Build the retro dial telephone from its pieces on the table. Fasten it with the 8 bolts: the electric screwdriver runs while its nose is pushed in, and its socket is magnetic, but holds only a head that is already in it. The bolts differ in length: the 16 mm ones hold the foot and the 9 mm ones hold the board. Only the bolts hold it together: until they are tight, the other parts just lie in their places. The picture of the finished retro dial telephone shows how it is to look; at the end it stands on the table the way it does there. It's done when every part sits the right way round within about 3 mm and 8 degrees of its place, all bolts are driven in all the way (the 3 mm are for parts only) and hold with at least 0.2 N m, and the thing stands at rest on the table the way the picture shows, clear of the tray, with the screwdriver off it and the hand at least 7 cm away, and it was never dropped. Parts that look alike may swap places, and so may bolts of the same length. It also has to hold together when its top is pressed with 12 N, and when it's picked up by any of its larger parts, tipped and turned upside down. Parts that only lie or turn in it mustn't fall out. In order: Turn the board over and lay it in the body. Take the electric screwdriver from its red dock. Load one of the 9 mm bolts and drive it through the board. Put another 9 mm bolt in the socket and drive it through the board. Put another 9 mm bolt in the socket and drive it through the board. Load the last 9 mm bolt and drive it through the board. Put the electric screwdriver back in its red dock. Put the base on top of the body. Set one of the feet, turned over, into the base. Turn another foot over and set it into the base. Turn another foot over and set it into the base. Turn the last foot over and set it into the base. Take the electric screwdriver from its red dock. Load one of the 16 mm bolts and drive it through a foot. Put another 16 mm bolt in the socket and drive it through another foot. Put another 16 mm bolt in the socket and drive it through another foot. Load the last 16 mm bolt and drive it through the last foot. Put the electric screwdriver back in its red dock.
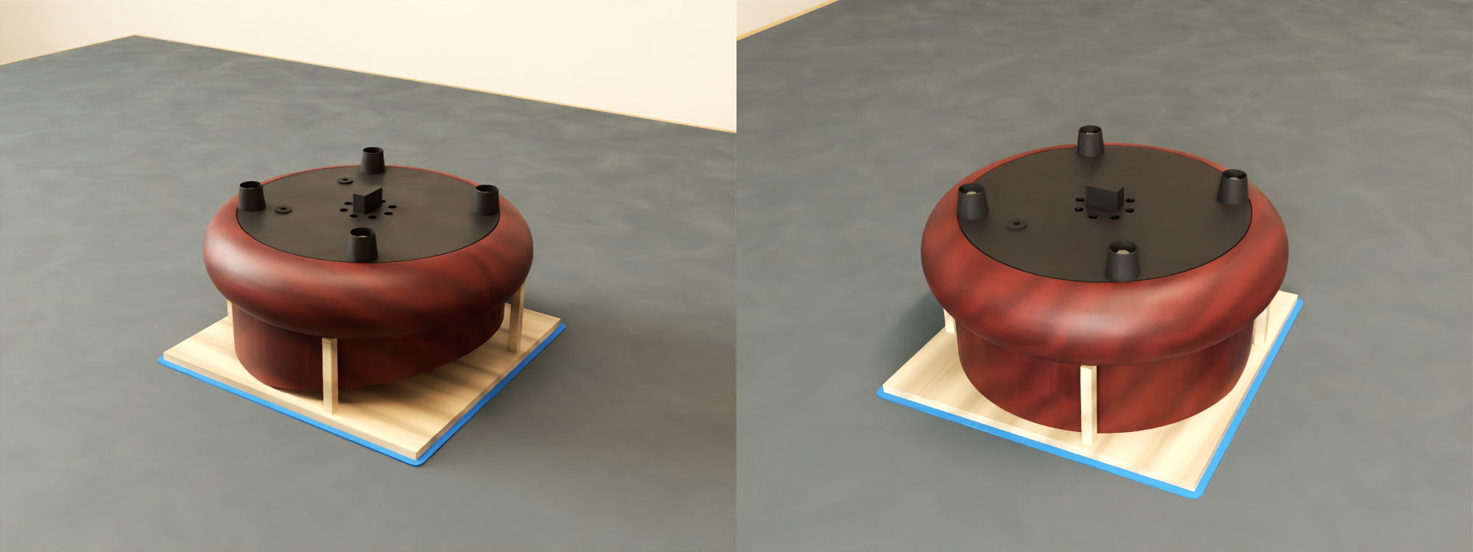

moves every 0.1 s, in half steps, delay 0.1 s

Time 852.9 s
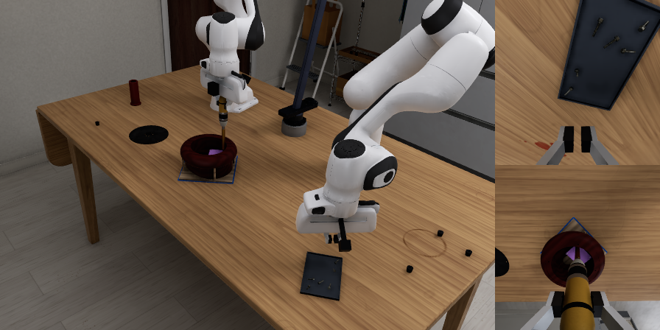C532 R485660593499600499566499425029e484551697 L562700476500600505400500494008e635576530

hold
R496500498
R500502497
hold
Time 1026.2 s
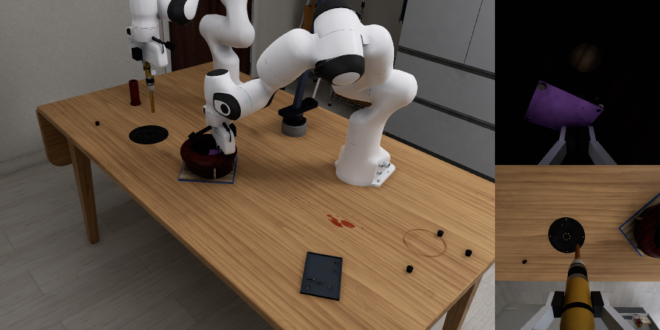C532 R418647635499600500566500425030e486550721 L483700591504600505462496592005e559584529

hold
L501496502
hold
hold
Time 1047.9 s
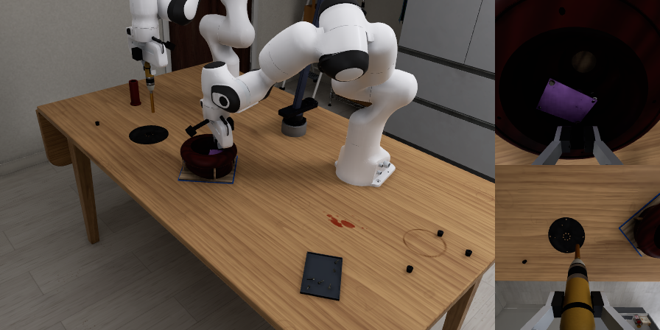C532 R418647635499600500566500425030e486550721 L481694590504600505462497592014e562581529

hold
hold
hold
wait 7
L501506502500498497500
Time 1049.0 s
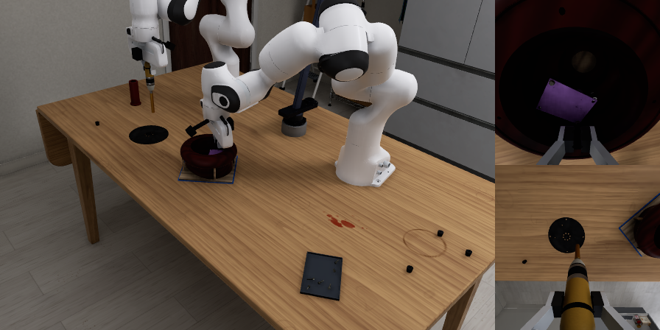C532 R418647635499600500566500425030e486550721 L481694590504600505462497592007e562581529

L503514500499498496500
L504518502500496493500
L504518502500496493500
L502514503
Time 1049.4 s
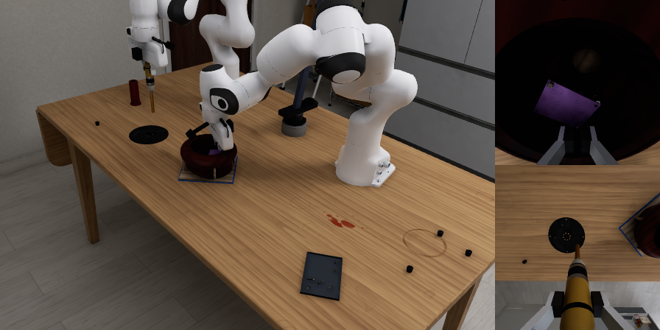C532 R418647635499600500566500425030e486550721 L482697590507600505460498592007e560582529

L503510500500498497500
L501508502
L500506500
L500504500
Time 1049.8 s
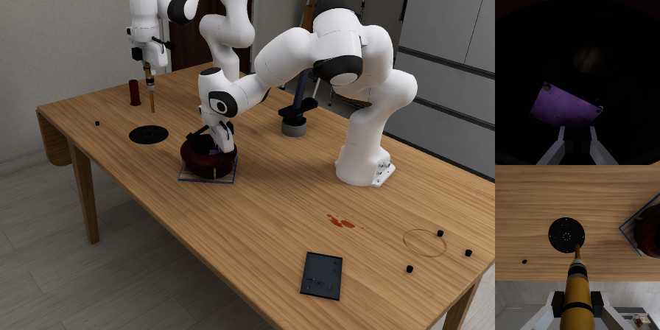C532 R418647635499600500566500425030e486550721 L482699590509599506459499591007e558584529

L502504499
hold
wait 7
L498502501
hold
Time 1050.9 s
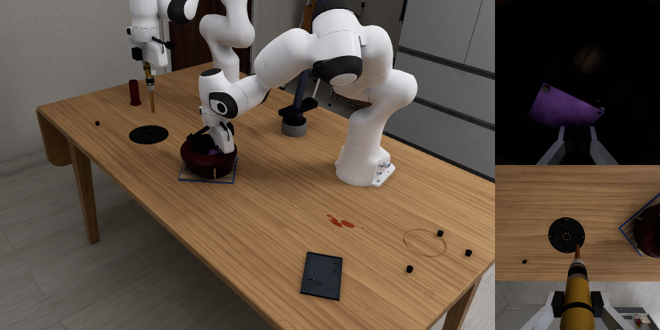C532 R418647635499600500566500425030e486550721 L483700590509599506459499591007e558584529

L500500500
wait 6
L503500500
hold
hold
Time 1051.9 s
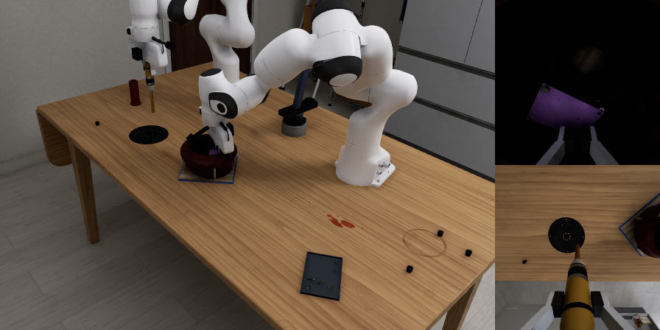C532 R418647635499600500566500425030e486550721 L483700590509599506459499591007e558584529

L501500502
hold
hold
L503500500
hold
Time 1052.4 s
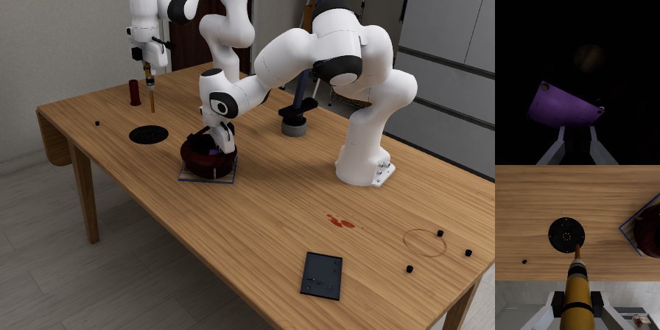C532 R418647635499600500566500425030e486550721 L483700591509599506459499591007e558584529

L503500500
hold
hold
hold
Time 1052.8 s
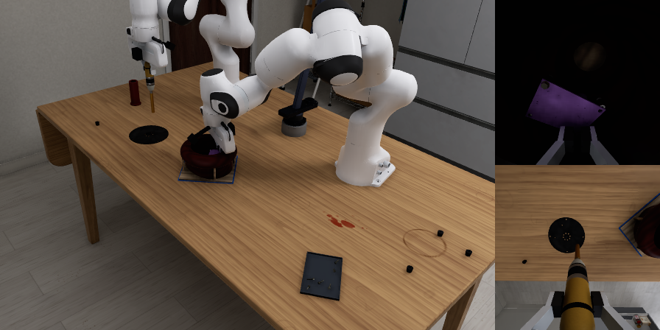C532 R418647635499600500566500425030e486550721 L484700591509599506459499591007e558584529

hold
hold
hold
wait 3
L501500502
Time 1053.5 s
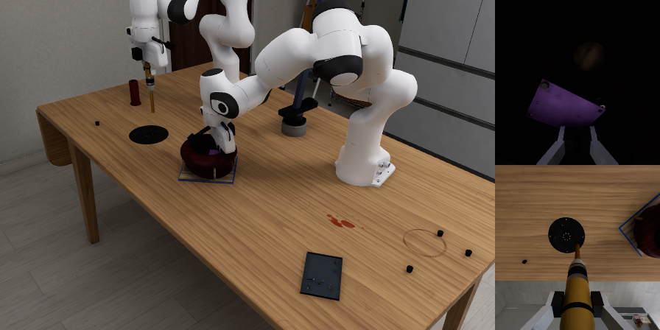C532 R418647635499600500566500425030e486550721 L484700591509599506459499591007e558584529

hold
hold
hold
L501502502
hold
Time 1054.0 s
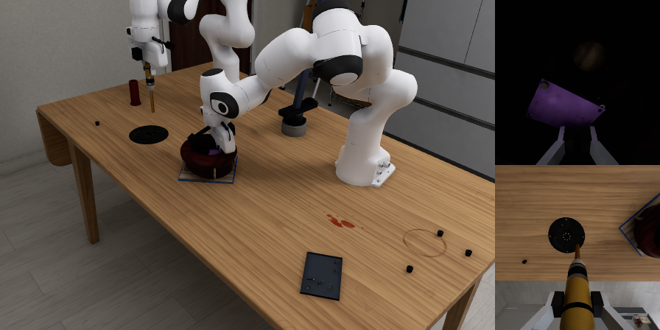C532 R418647635499600500566500425030e486550721 L484700591509599506459499591008e558584529

hold
L503500500
hold
hold
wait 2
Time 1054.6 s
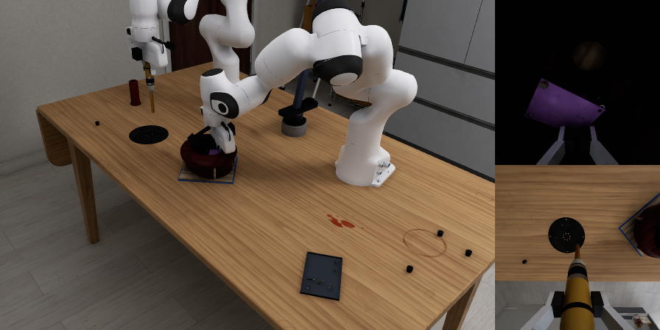C532 R418647635499600500566500425030e486550721 L484700591509599506459499591007e558584529

hold
hold
hold
hold
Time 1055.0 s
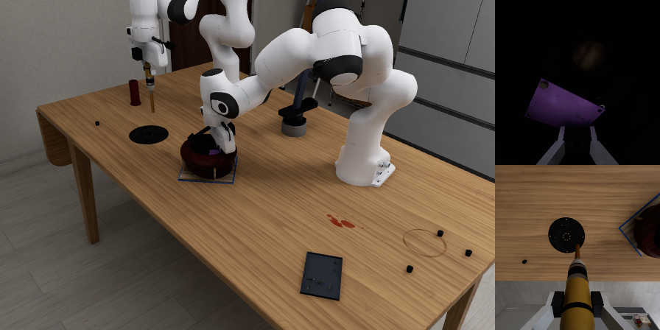C532 R418647635499600500566500425030e486550721 L484700591509599506459499591007e558584529

hold
hold
hold
hold
hold
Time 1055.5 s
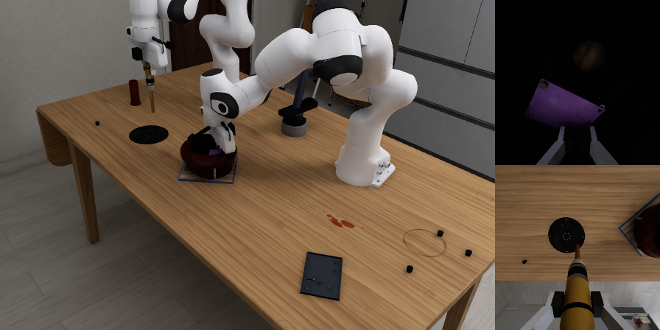C532 R418647635499600500566500425030e486550721 L484700591509599506459499591007e558584529

hold
hold
hold
hold
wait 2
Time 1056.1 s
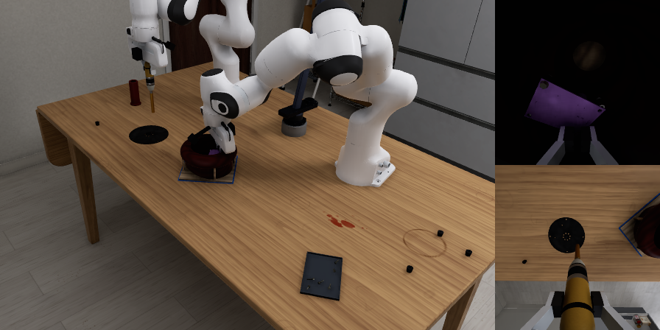C532 R418647635499600500566500425030e486550721 L484700591509599506459499591007e558584529

hold
hold
hold
hold
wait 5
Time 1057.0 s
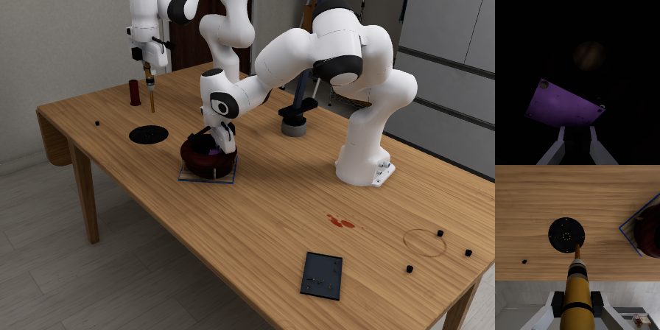C532 R418647635499600500566500425030e486550721 L484700591509599506459499591007e558584529

hold
hold
hold
hold
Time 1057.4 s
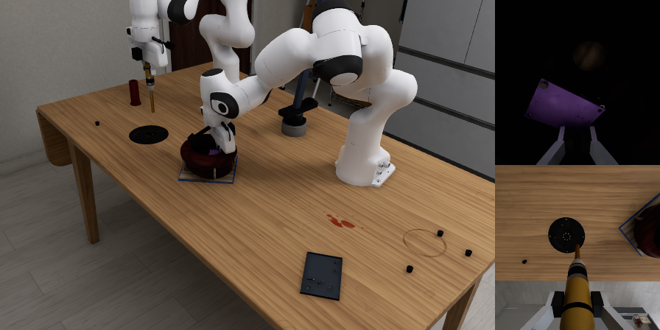C532 R418647635499600500566500425030e486550721 L484700591509599506459499591007e558584529

hold
hold
hold
hold
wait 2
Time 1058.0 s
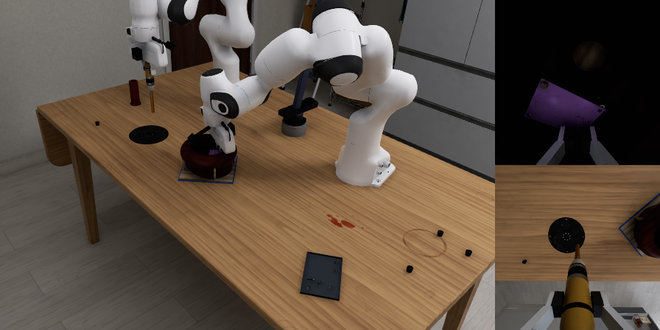C532 R418647635499600500566500425030e486550721 L484700591509599506459499591007e558584529

hold
hold
L503500500500500500497
hold
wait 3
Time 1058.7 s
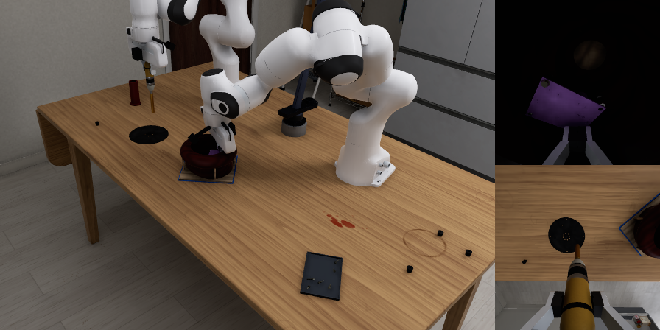C532 R418647635499600500566500425030e486550721 L484700591509599506459499591000e558584529

hold
hold
hold
hold
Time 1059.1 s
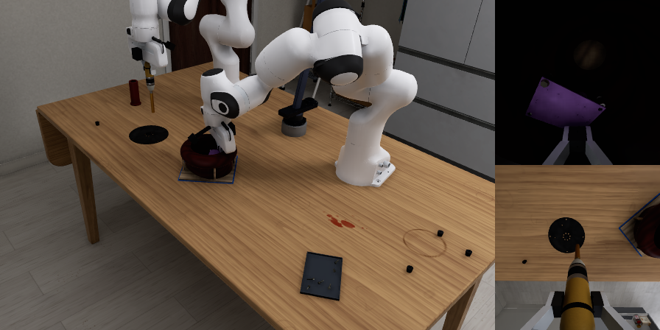C532 R418647635499600500566500425030e486550721 L484700591509599506459499591000e558584529

hold
hold
hold
hold
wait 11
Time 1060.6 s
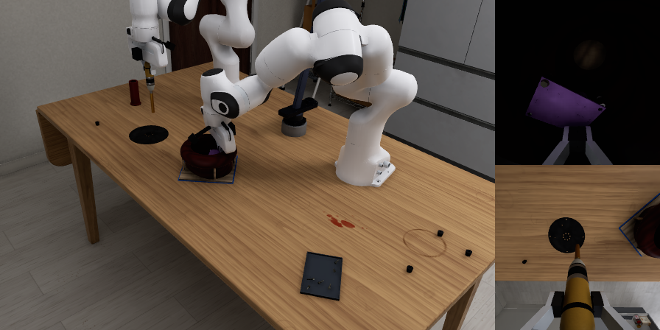C532 R418647635499600500566500425030e486550721 L484700591509599506459499591000e558584529

hold
hold
hold
hold
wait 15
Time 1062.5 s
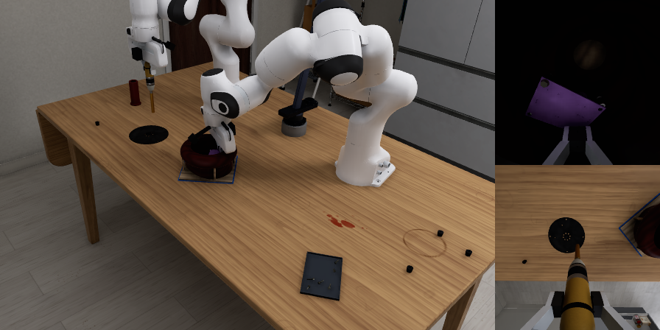C532 R418647635499600500566500425030e486550721 L484700591509599506459499591000e558584529

hold
hold
hold
hold
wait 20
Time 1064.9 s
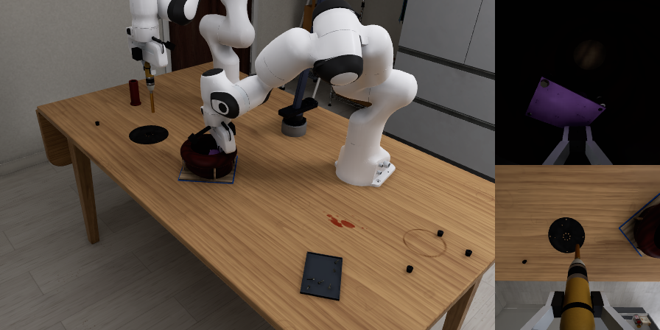C532 R418647635499600500566500425030e486550721 L484700591509599506459499591000e558584529

hold
hold
hold
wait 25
L498500501
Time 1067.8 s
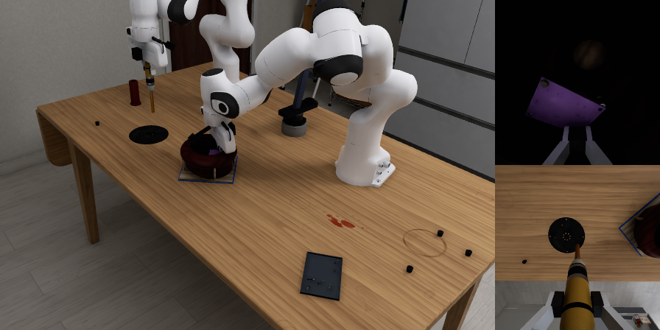C532 R418647635499600500566500425030e486550721 L484700591509599506459499591000e558584529

L497498500
L499496498
L499496498
L496498498501502504500
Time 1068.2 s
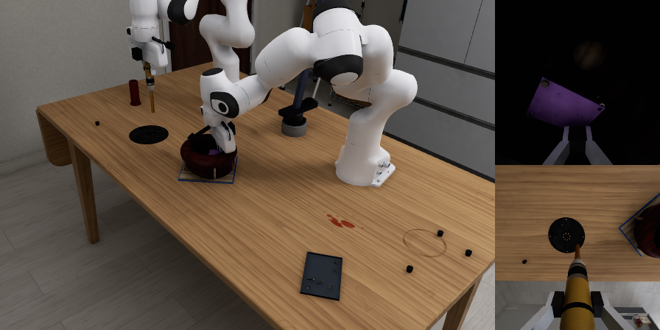C532 R418647635499600500566500425030e486550721 L484699591509599506459499591000e558584529

L494500499500504507500
L496502498502506509500
L496502498
L496502498
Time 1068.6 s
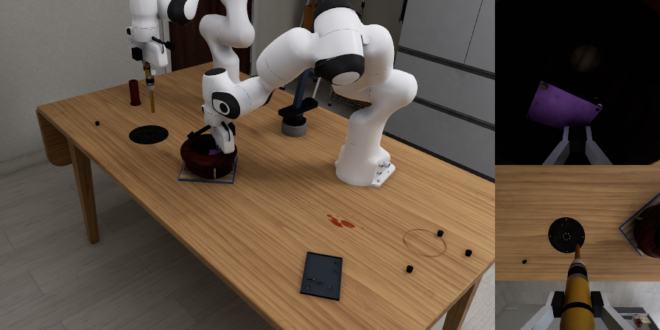C532 R418647635499600500566500425030e486550721 L483699590505600506462496592000e559583529

hold
hold
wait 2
L500500500501500502510
hold
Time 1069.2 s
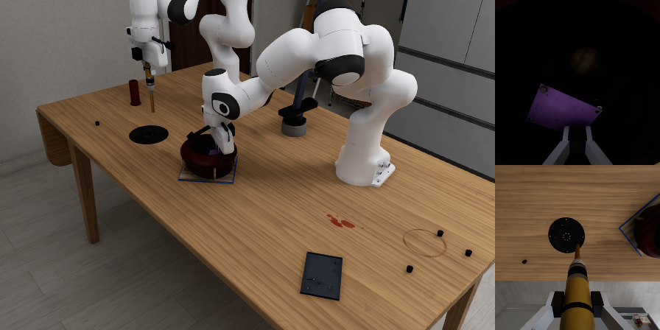C532 R418647635499600500566500425030e486550721 L482700590504600506462496592000e559584529

L502500499500500500500
L500500500
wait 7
L500500500500500500503
hold
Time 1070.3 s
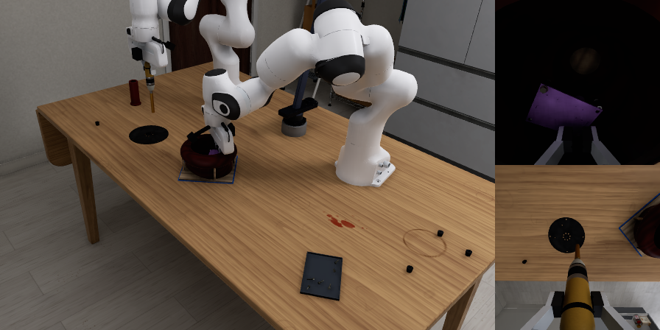C532 R418647635499600500566500425030e486550721 L482700590504600507462495592010e559584529

hold
L500500500500500500496
hold
hold
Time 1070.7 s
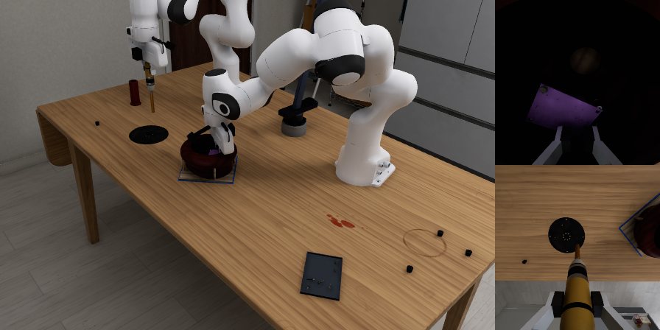C532 R418647635499600500566500425030e486550721 L482700590504600507462495592013e559584529

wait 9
L500502500
L500504500
hold
hold
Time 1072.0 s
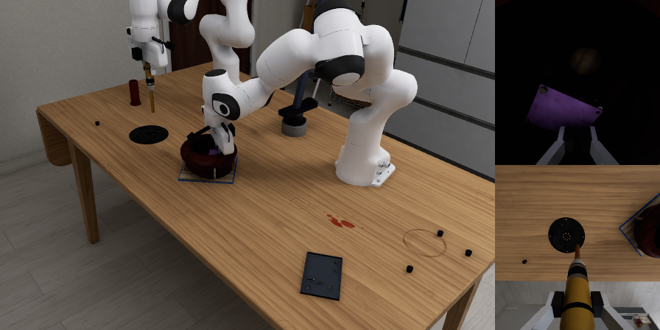C532 R418647635499600500566500425030e486550721 L482700590504600507462495592008e559584529

hold
hold
hold
hold
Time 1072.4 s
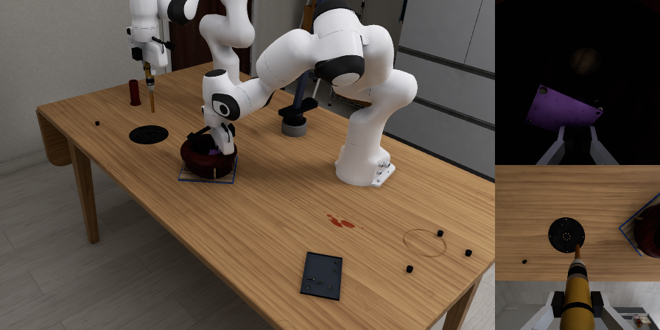C532 R418647635499600500566500425030e486550721 L482700590504600507462495592008e559584529

hold
L501500502
hold
L503500500
hold
L503500500
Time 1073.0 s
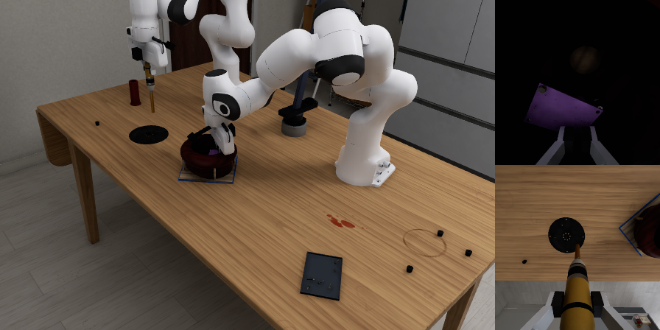C532 R418647635499600500566500425030e486550721 L483700590504600507462496592008e559584529

hold
hold
hold
L501500502
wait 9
L503502500
hold
hold
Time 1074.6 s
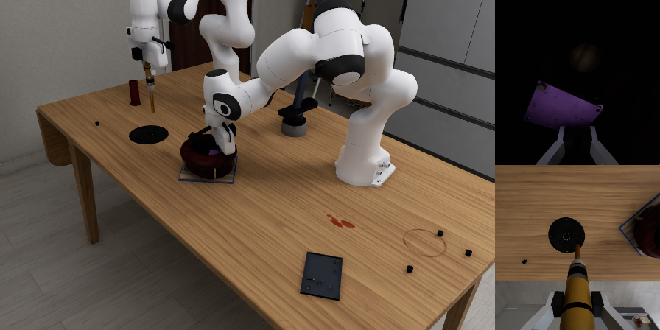C532 R418647635499600500566500425030e486550721 L483700591504600507462495592008e559583529

hold
hold
L503502500
hold
hold
L504502502
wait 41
L503502500500502500497
hold
hold
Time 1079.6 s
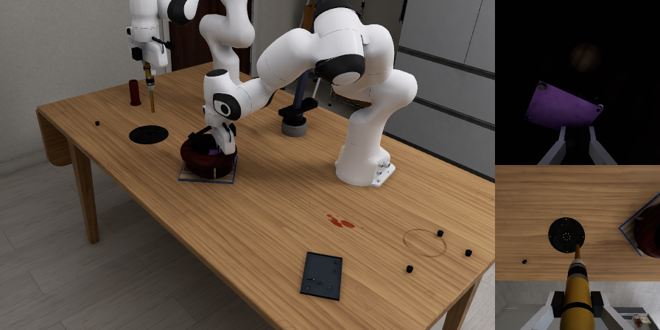C532 R418647635499600500566500425030e486550721 L483700591504600507462496592005e559583529

hold
L503502500
hold
L503502500500500500506
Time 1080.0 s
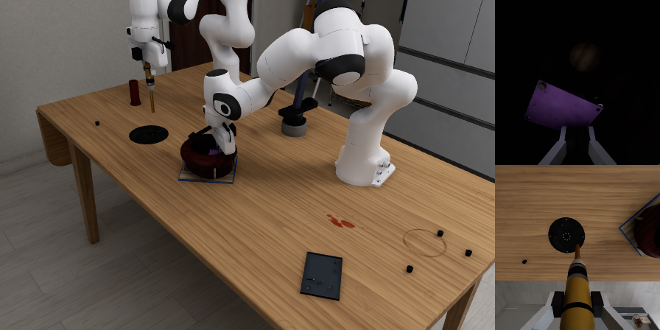C532 R418647635499600500566500425030e486550721 L483700591504600507462496592005e559583529

hold
hold
hold
hold
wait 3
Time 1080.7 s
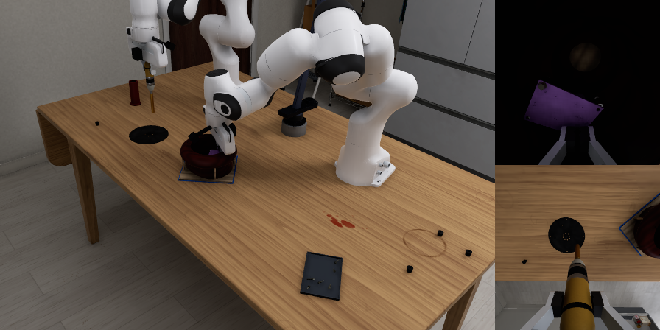C532 R418647635499600500566500425029e486550721 L483700591504600507462496592005e559583529

hold
hold
hold
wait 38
L500500500
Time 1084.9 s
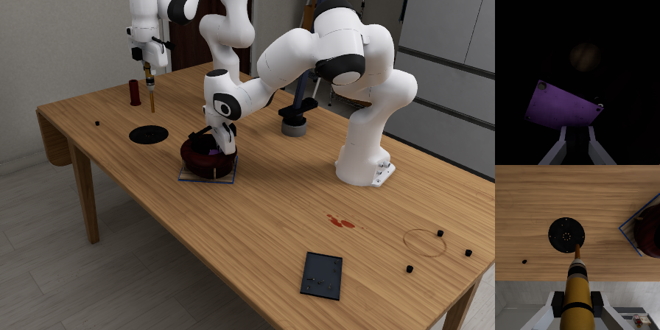C532 R418647635499600500566500425030e486550721 L484700591504600506462496592005e559583529

hold
hold
L499500498
hold
L497498500
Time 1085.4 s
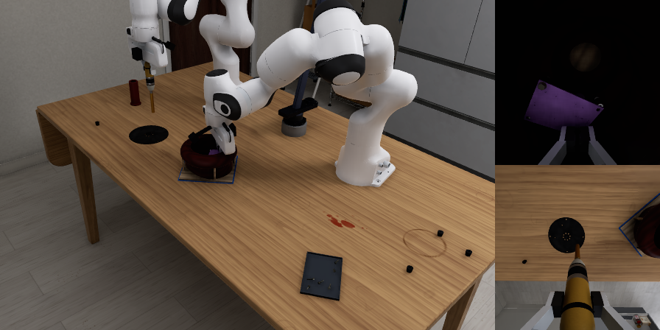C532 R418647635499600500566500425029e486550721 L483700591504600507462496592005e559583529

hold
L496498498
hold
hold
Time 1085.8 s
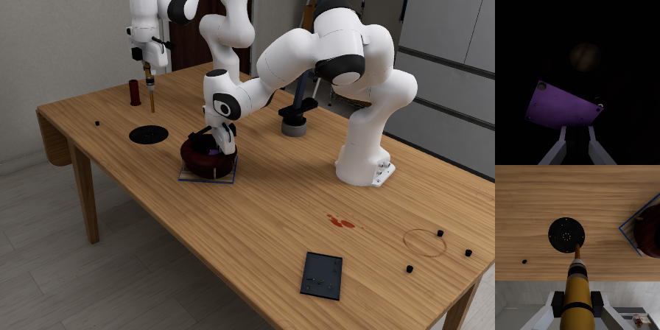C532 R418647635499600500566500425030e486550721 L483700591505600507462496593005e559583529

L497500500500500500506
L501502502500500500490
L500500500
hold
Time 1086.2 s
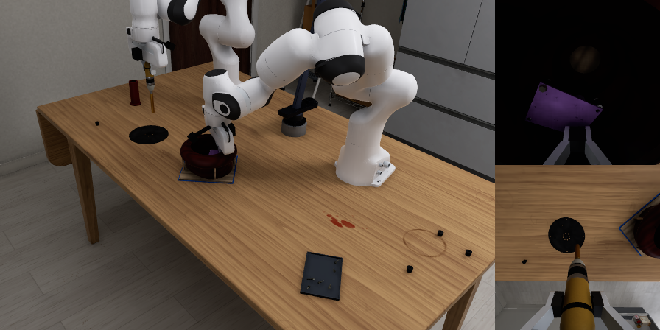C532 R418647635499600500566500425029e486550721 L483700591505600507462496593000e559583529

hold
hold
hold
hold
